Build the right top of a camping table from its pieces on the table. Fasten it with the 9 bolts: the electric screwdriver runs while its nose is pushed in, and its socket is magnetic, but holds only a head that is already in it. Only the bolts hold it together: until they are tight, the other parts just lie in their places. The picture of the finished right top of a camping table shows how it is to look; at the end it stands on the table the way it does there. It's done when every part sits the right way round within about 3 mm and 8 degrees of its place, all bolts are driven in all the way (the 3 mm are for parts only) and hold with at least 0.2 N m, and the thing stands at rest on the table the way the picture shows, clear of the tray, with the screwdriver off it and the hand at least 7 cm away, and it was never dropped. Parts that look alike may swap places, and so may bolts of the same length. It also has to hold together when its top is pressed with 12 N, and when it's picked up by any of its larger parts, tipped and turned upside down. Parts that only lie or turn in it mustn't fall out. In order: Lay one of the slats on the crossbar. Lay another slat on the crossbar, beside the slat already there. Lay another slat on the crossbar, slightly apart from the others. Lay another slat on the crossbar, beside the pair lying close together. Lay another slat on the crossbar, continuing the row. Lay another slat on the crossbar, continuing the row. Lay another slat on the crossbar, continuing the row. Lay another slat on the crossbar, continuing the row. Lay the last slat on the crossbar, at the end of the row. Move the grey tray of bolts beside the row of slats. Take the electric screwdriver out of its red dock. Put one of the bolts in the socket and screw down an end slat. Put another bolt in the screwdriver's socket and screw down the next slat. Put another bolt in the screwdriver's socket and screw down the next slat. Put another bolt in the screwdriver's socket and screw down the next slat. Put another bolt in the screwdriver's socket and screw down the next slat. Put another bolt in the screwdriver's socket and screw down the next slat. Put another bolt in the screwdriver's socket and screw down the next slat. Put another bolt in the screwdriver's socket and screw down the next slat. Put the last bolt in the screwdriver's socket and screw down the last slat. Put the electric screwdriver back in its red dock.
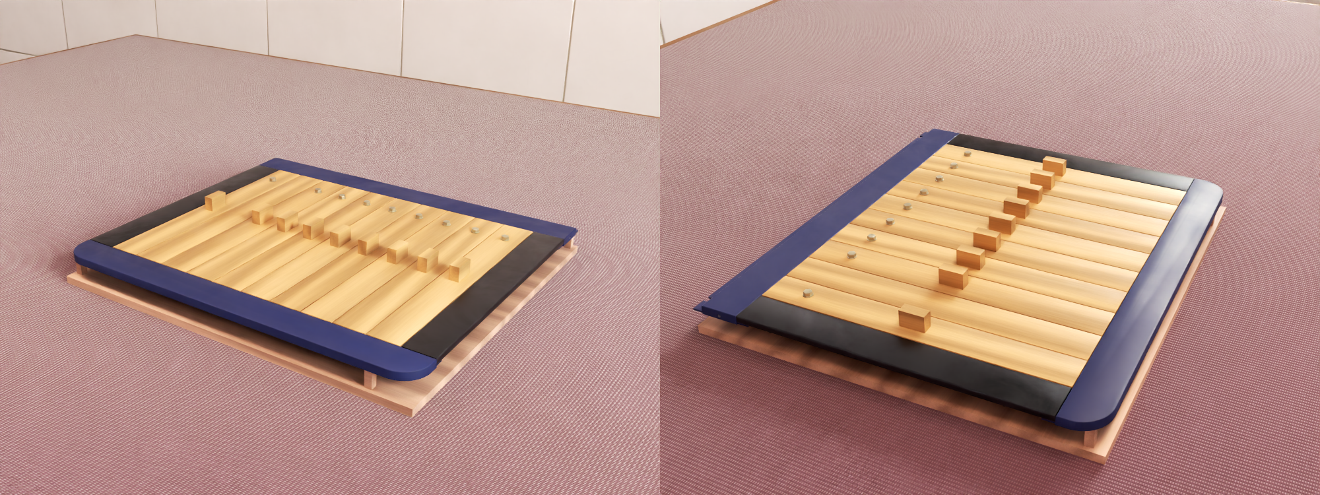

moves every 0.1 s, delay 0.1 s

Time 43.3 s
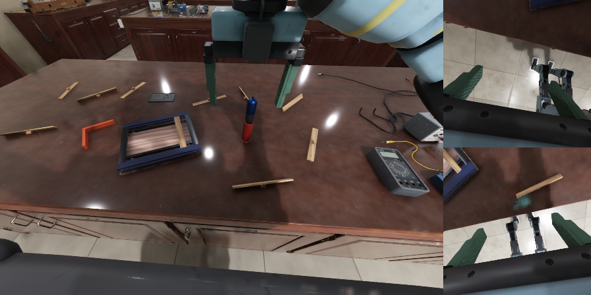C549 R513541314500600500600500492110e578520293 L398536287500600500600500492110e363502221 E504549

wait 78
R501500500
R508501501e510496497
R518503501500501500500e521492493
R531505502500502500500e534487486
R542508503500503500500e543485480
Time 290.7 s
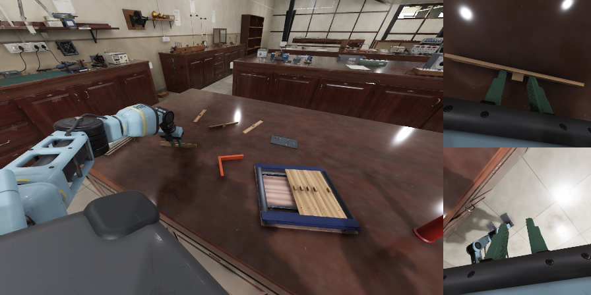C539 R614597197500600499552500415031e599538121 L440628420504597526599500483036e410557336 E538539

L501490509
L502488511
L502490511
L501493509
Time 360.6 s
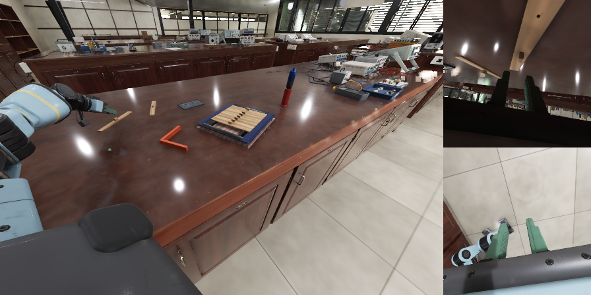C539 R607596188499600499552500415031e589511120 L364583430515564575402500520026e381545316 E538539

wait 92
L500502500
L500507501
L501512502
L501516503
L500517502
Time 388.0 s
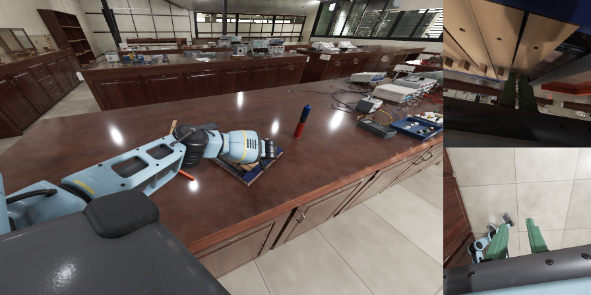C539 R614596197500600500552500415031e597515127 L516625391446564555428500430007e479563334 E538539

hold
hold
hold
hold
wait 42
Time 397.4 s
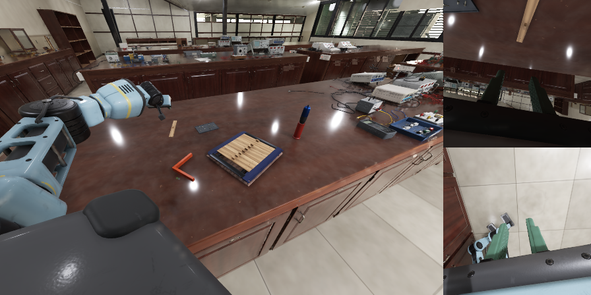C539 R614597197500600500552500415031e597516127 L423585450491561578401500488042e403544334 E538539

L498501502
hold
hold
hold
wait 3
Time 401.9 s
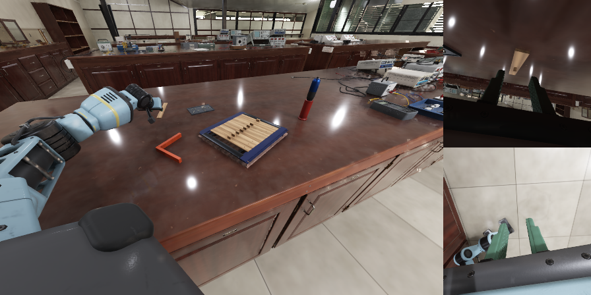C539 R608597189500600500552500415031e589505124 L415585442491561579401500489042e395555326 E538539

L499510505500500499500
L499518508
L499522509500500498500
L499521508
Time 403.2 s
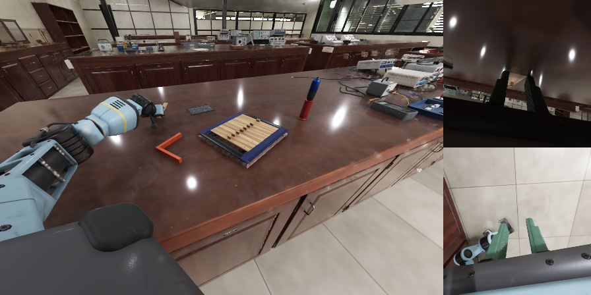C539 R608597189500600500552500415031e589505124 L415595446493562578401502489025e400559328 E538539

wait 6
L501501500
L501500499
L501500495
L501499488
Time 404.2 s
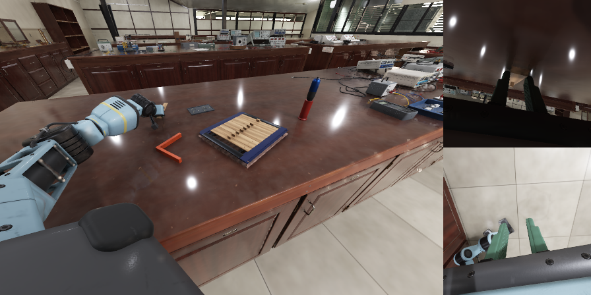C539 R608597189500600500552500415031e589505124 L415595446493562578401502489025e399559328 E538539

L501499480
L501499474
L502499469
L502500466
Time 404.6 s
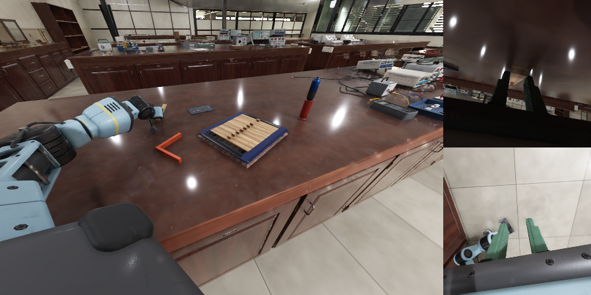C539 R608597189499600500552500415031e589505124 L416595438493561579401502489025e391556323 E538539

L503500466
L503500467
L502500466
L502500464
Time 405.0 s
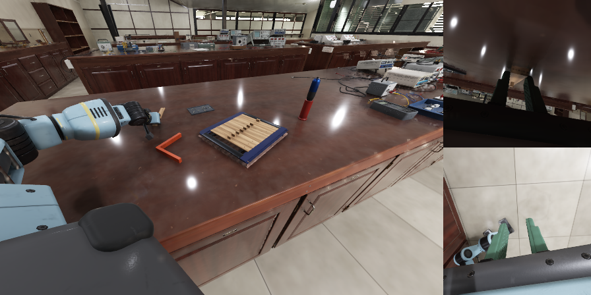C539 R608597189500600500552500414031e589505124 L417595423493561579401502489025e381547315 E538539

L502500464e486479482
L502500465
L502499466
L502500466
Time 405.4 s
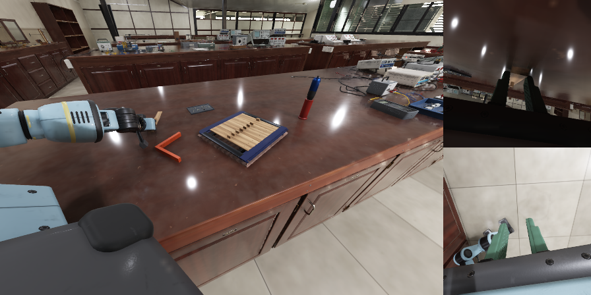C539 R607596189499600500552500415031e588505124 L417594407493561579401502489025e374536308 E538539

L502500466
L502500466
L502500467
L502500468e494489485
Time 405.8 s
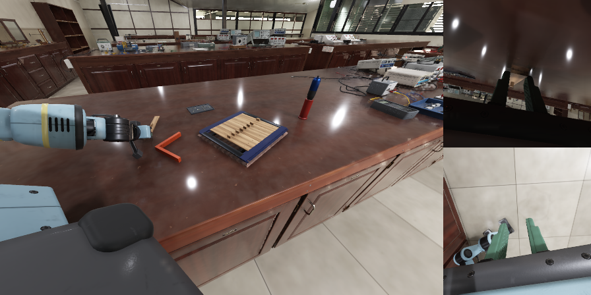C539 R607596189500600500552500415031e588505123 L418594392493562578401502489025e371527301 E538539

L501500475
L501501486
L500502494
L500501498
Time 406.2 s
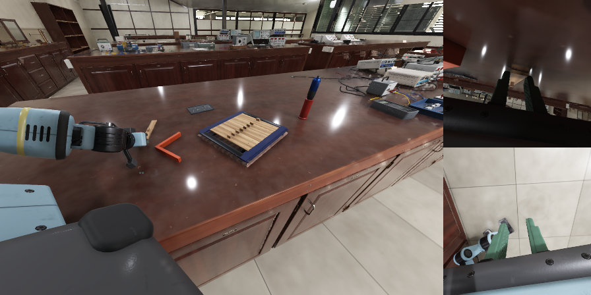C539 R607596189499600500552500415031e588505124 L418594381493562579401502489025e369523296 E538539

hold
hold
hold
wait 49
L500500500500500500518
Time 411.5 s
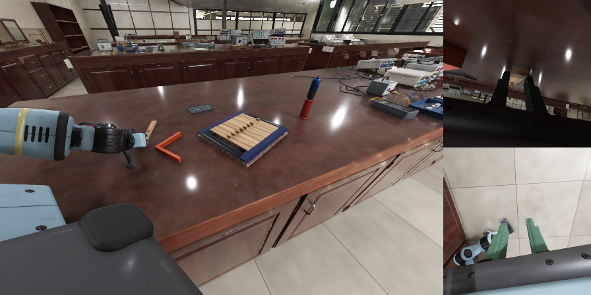C539 R607596189499600500552500415031e588505123 L418594381493562578401502489025e369523296 E538539

hold
hold
hold
hold
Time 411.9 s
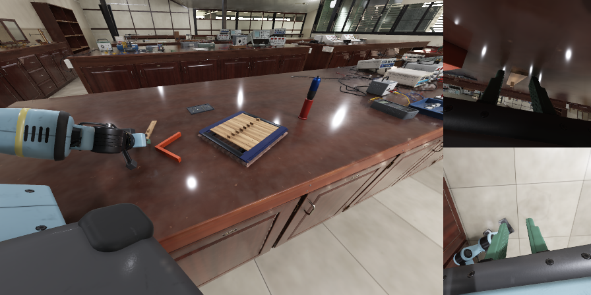C539 R607596189499600500552500415031e588505123 L418594381493562578401502489043e369523296 E538539

hold
L500500500
L500497500
L500493500
L500485500
L501477500500499499500
L501474501499497496500
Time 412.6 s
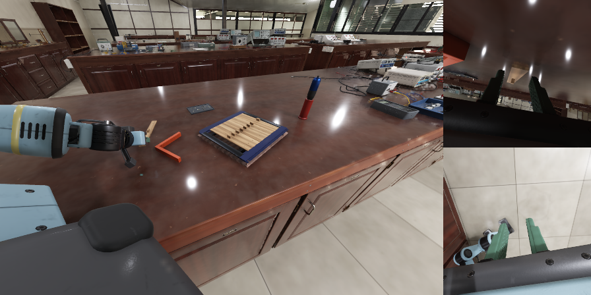C539 R607596189500600500552500415031e588505123 L418591381493562578401502489043e369521294 E538539

L500476502499493491500e497496492
L499483504498486483500
L499491506497480476494
L499497507496476472500
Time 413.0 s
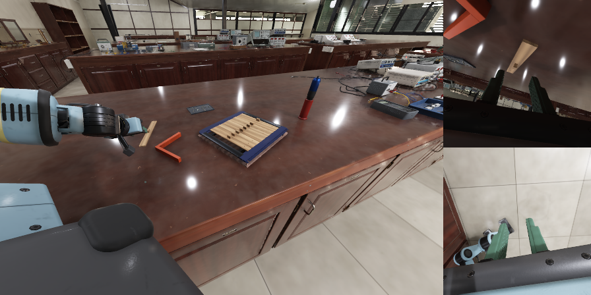C539 R607596189500600500552500415031e589505124 L418581382493564576404516477043e368520292 E538539

L499499507495473471500
L499500507495471471500
L500501507495470471500
L499501507495470473500
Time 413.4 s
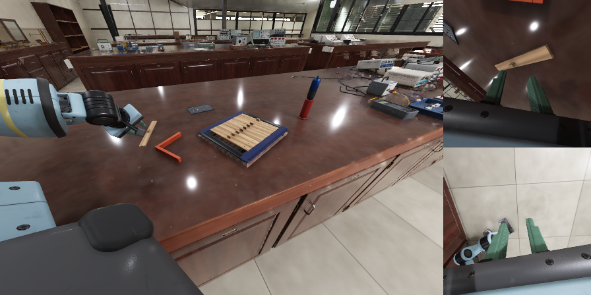C539 R607596189499600500552500414031e589505124 L418580385494573568435549442037e368524294 E538539

L499501507495469474500e502514510
L499500507495468474500
L499500507495468475500
L499500507495467477500
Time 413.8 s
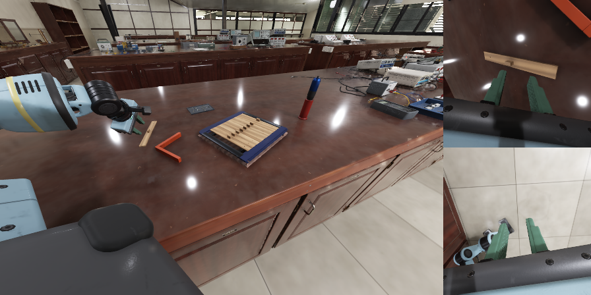C539 R608596189500600500552500415031e589505124 L418581388495580559492559419037e369530298 E538539

L500500507494466477500
L500501506494465478500
L499500506494464479500
L499500507494464481500
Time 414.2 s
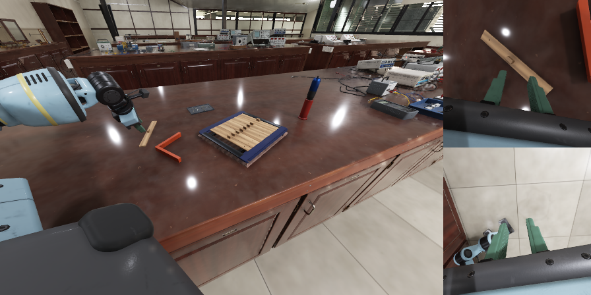C539 R608596189500600500552500415031e589505124 L417581391496587549552544427037e371534303 E538539

L499500507494464482500
L499501507494463483500
L499500507494462483500
L499500506494462485500
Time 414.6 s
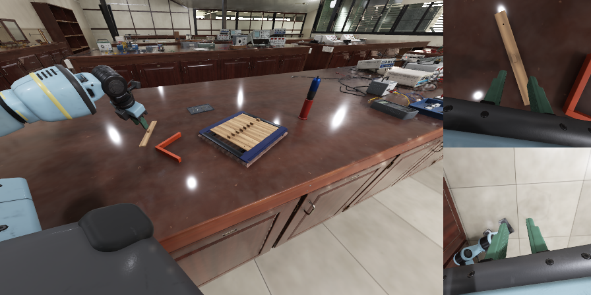C539 R607596189499600500552500415031e589505124 L417581394497592538592517465037e375538309 E538539

L499499506493462486500
L500499507493462487500
L499500507493461488500
L499500507493460490500
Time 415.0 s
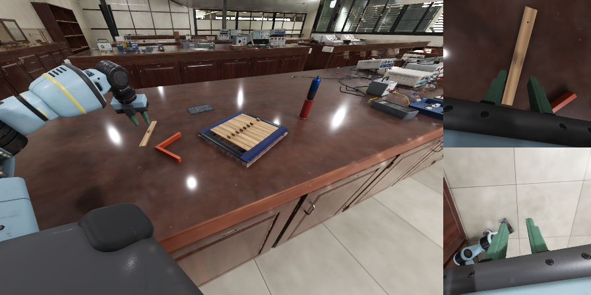C539 R608596189499600500552500415031e589505124 L417581396499596527598495521037e381543315 E538539

L499500506493460491500e516506514
L500500506493462492500
L499499506493463493500
L499500506493465495500
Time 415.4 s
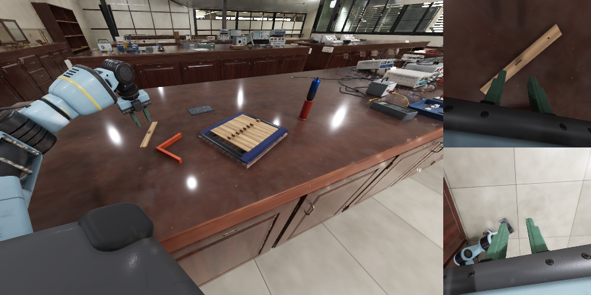C539 R608598189500600500552500415031e590506124 L417582400500599516567488573037e388548322 E538539

L499500506494466496500e516501512
L500500506494468497500
L500500505494470498500
L500504504495474499500
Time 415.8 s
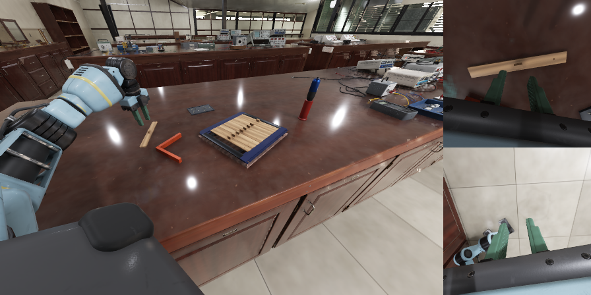C539 R608597189499600500552500415031e589505124 L416581402502600506521494598037e396549327 E538539

L499508503496479499500
L499510502498487499500
L499509501499495500500
hold
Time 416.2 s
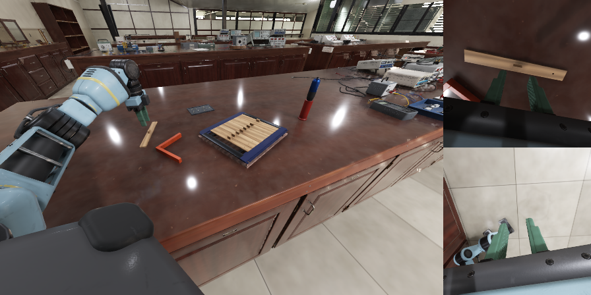C539 R608597189500600500552500415031e589505124 L416584403503600500490500599037e401550330 E538539

hold
hold
hold
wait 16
L500504500
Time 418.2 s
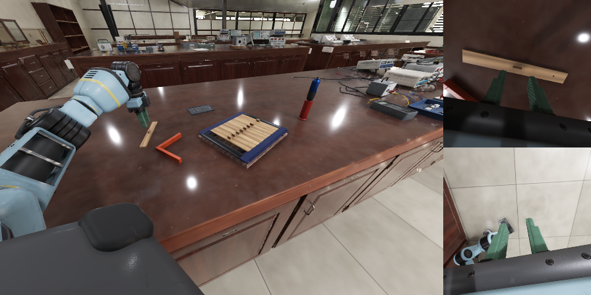C539 R608597189499600500552500415031e589505124 L416586403502600500489500599037e401550330 E538539

L500511500500500501500
L500517500
L501522500500500502500
L501519500
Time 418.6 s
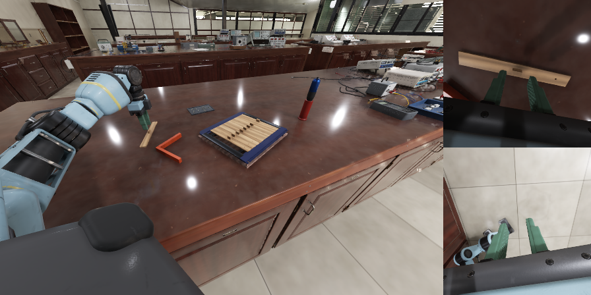C539 R608597189499600500552500415031e589505124 L416590403501600500489500599037e400552330 E538539

L501513500
L500507500
hold
hold
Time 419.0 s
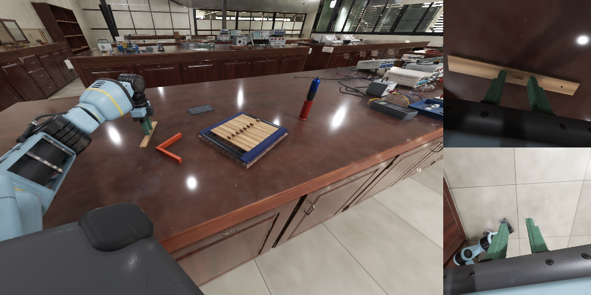C539 R608597189499600500552500415031e589505124 L417596403500600500489500599037e400554329 E538539

L500500500500500500464
hold
hold
hold
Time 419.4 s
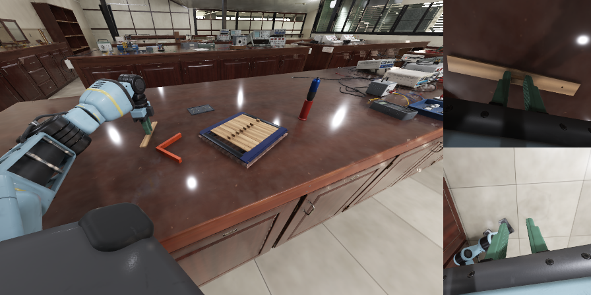C539 R608597189500600500552500415031e589505124 L416596403500600500489500599018e400554329 E538539

hold
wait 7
L500498500
L500495500
L500490500
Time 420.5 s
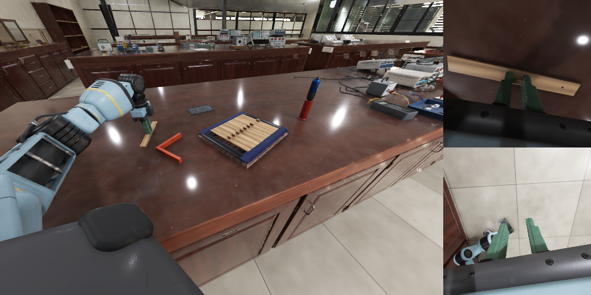C539 R608597189499600500552500415031e589505124 L416596403500600500489500599017e400554329 E538539

L500485500
L500484500
L500488499
L500492500
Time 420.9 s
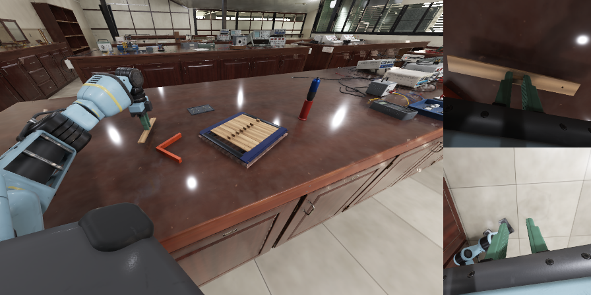C539 R608597189500600500552500415031e589505124 L416590403500600500489500599017e400552330 E538539

hold
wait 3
L500499500
R500496500 L500495500501500500500
R500489500e498493498 L500489500
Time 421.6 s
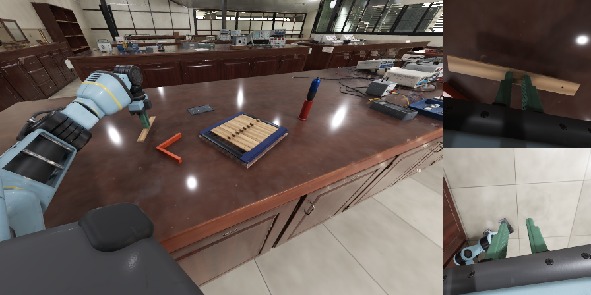C539 R608597189499600500552500415031e589505124 L416588403500600500489500599017e401552330 E538539

R500482500500500499500e499487497 L500482500
R500478500e501482496 L500477500
R500474500e502479496 L500473500e509483501
R501470500e502476496 L500469500e511481501
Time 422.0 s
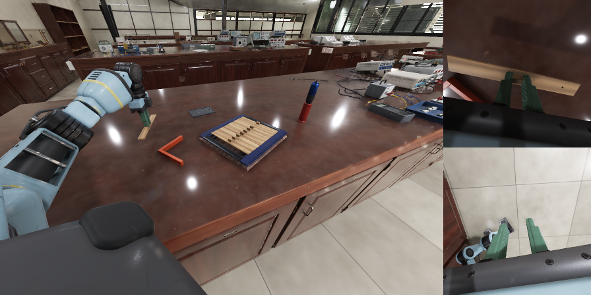C539 R609595190500600500552500414031e590506124 L418586405500600501489499599017e402551331 E538539

R500468500e503474495 L500469500500500500500e511476501
R500467500501500500500e505473495 L500467500e510471500
R500466500e507472494 L500467500e511470499
R500468500e510473494 L500468500e511470499
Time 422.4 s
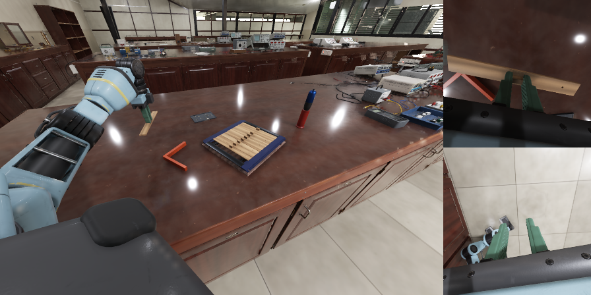C539 R611592193500600500552500415031e590506125 L419583407500600501489499599017e408552334 E538539

R500473499e512475494 L500473500e512473498
R500477499e514478495 L500477500e512477497
R500482499500500500500e515481495 L500483499e512482497
R500489499e515487496 L500491499500500501500e511488497
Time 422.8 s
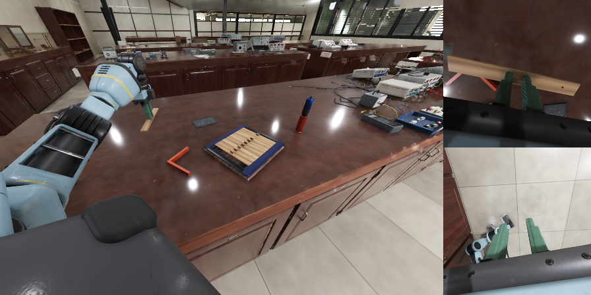C539 R612589195500600500552500415031e591507126 L421580409501600500489500599017e412551337 E538539

Re513493497 Le511494498
Re509497498
Le503500498
hold
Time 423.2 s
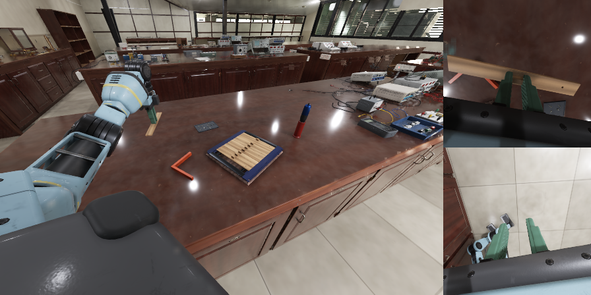C539 R614596197500600500552500415031e596514127 L423588411500600500489500599017e417558338 E538539

hold
R500498500500500500500
R500499500
Le496496499
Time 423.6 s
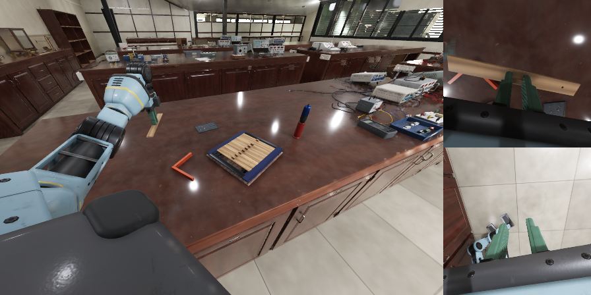C539 R614597197500600500552500414031e597514127 L423589411500600500489500599017e418559339 E538539

Le492493498
Le491492498
Le492492498
Le492491498
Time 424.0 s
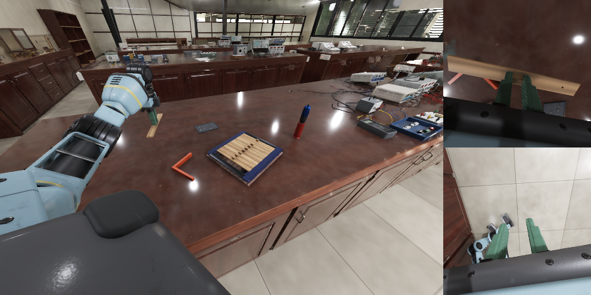C539 R614597197500600499552500414031e597515127 L423589411499600500489500599017e415557338 E538539

Le492491498
Le493491499
Le494491499
Le495491499
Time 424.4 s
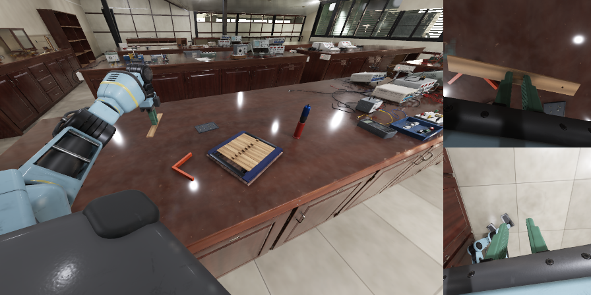C539 R614597197500600499552500414031e597514127 L423588411499600500489500599017e412553337 E538539

Le495491498
Le496491499
Le496491499
hold
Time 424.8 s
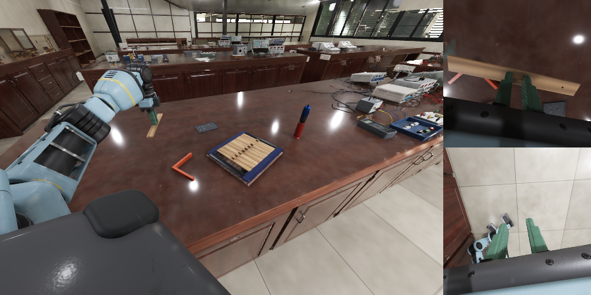C539 R614597197500600500552500414031e597515127 L423589412499600500489500599017e410550337 E538539

Le497492499
Le497489499
hold
Le498492499
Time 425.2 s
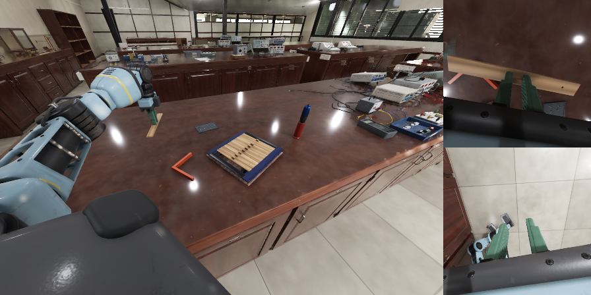C539 R614597197500600500552500414031e597515127 L423588411499600500489500599017e409546336 E538539

Le498489499
hold
Le499492499
hold
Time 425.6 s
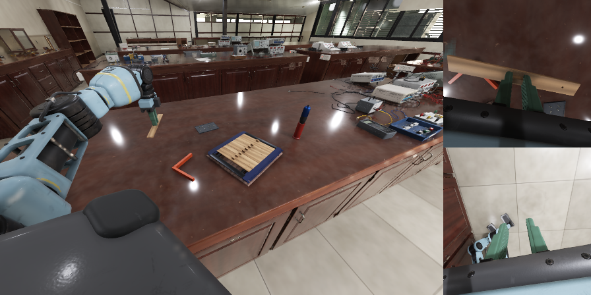C539 R614598197500600500552500414031e597515128 L423589412500600500489499599017e408544336 E538539

R500500500 Le499492499
hold
L500499500
hold
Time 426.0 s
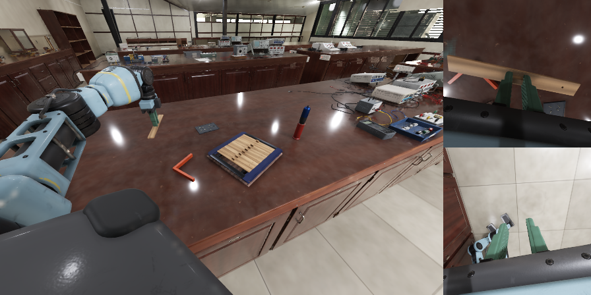C539 R615599198500600499552500414031e598516128 L423591412500600501489499599017e408542336 E538539

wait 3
L502501500500502500500
L509503498500507500500
L518505495500514500500
L529509492500523500500
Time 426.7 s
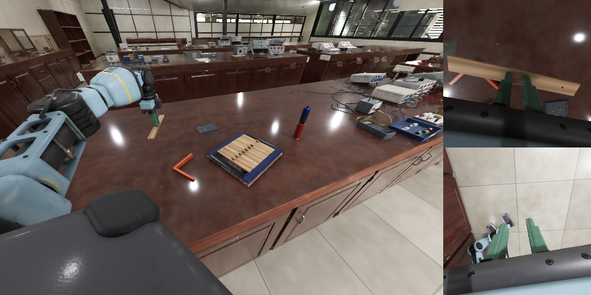C539 R615599198500600500552500414031e598516128 L425591412500600501494499600017e408542336 E538539

L538512489500530500500
L544514488500535500500
L548515487499537499500
L549515487499538499500e512502506
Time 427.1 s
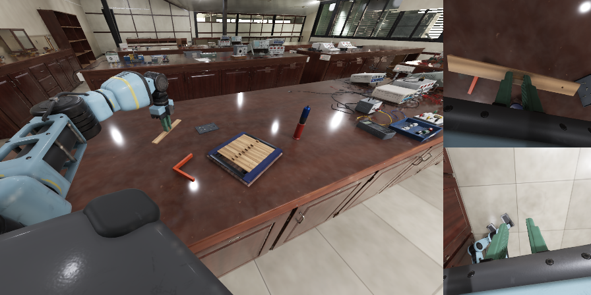C539 R615599198500600500552500414031e598516128 L440596407499600501536499593017e409544336 E538539

Re500500500 L548516486500538500500
L547514486500538500500e516504506
L548514487500537499500
L544519486499536500500
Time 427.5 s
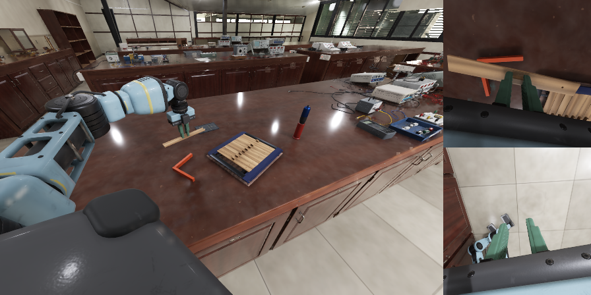C539 R615598197500600500552500414031e597515128 L462601401500600501581499558017e415544339 E538539

L544512488500535499500
L544514487500536500500
L546515486500537500500
L548516486500538500500e531504505
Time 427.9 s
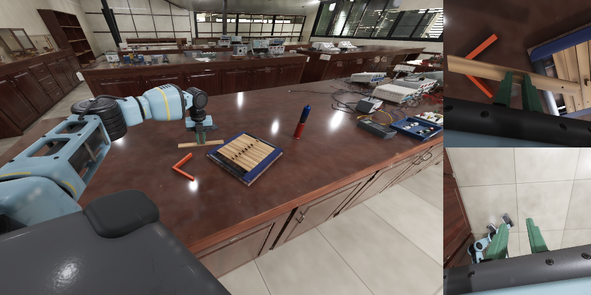C539 R614598197500600500552500414031e597515128 L481608394500600500600500507017e425547342 E538539

L548516487500538499500
L547516488501537499500
L542517488501534500500
L533517491500526500500
